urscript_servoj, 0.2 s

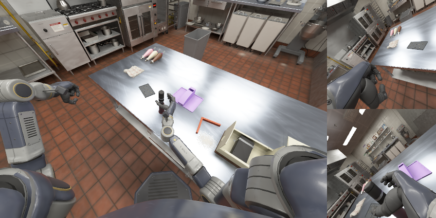R joints -54 4 21 86 -89 -40 173, 566 -35 161, 87 49 -9, 50 -87 6, 72, tips 15 3 125, 21 90 126, 4 90 125, -13 90 122, -28 92 108. L joints 67 50 -42 102 46 -89 -2, 505 398 262, 14 0 -99, -99 0 -14, 3, tips 18 -34 106, 18 -60 108, 6 -44 74, -10 -40 66, -21 -39 60. Torso joints 580. Base. Camera 107 -3 672, 59 -5 -80, -7 -100 0
servoj([-0.9363, 0.0697, 0.3608, 1.5023, -1.5513, -0.7065, 3.0107]) # right
rq_move(63) # right
set_thumb([0.015, 0.003, 0.125]) # right
set_index([0.021, 0.090, 0.126]) # right
set_middle([0.004, 0.090, 0.125]) # right
set_ring([-0.013, 0.090, 0.122]) # right
set_little([-0.028, 0.092, 0.108]) # right
servoj([1.1671, 0.8675, -0.7283, 1.7851, 0.8058, -1.5516, -0.0290]) # left
rq_move(246) # left
set_thumb([0.018, -0.034, 0.106]) # left
set_index([0.018, -0.060, 0.108]) # left
set_middle([0.006, -0.044, 0.074]) # left
set_ring([-0.010, -0.040, 0.066]) # left
set_little([-0.021, -0.039, 0.060]) # left
set_torso([0.580])
set_base([0.000, 0.000, 0.0000])

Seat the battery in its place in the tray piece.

servoj([-0.9550, -0.0176, 0.3416, 1.6012, -1.5046, -0.7443, 2.9884]) # right
set_index([0.021, 0.091, 0.126]) # right
set_index([0.018, -0.059, 0.108]) # left
set_middle([0.006, -0.044, 0.073]) # left
set_ring([-0.010, -0.041, 0.065]) # left
set_little([-0.021, -0.039, 0.059]) # left
set_base([0.000, 0.000, 0.0002])
